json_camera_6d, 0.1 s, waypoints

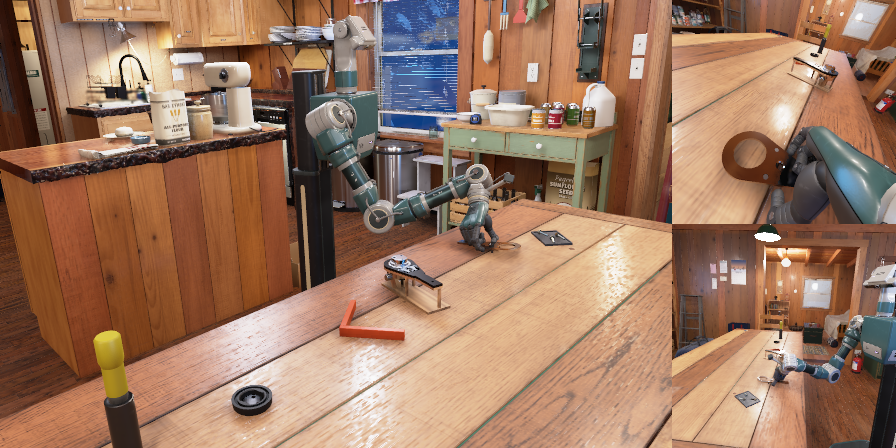R 434 72 1553, 34 94 1, -67 25 -70, 32, tips 16 14 109, 16 80 110, 7 43 74, -10 41 66, -21 39 60. Base. Camera 558, -4 -95 -30
{"arm": {"position": [0.434, 0.072, 1.553], "rotation": [0.659, -0.226, -0.717, -0.673, 0.250, -0.697], "gripper": 0.032, "thumb": [0.016, 0.014, 0.109], "index": [0.016, 0.080, 0.110], "middle": [0.007, 0.043, 0.074], "ring": [-0.010, 0.041, 0.066], "little": [-0.021, 0.039, 0.060]}, "base": [0.000, 0.000, 0.000]}

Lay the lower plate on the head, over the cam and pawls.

{"arm": {"position": [0.433, 0.071, 1.553], "rotation": [0.660, -0.222, -0.718, -0.672, 0.252, -0.696], "gripper": 0.030, "thumb": [0.016, 0.017, 0.107], "index": [0.016, 0.077, 0.108], "middle": [0.007, 0.043, 0.074], "ring": [-0.010, 0.041, 0.065], "little": [-0.022, 0.039, 0.059]}, "base": [0.000, -0.001, -0.001]}
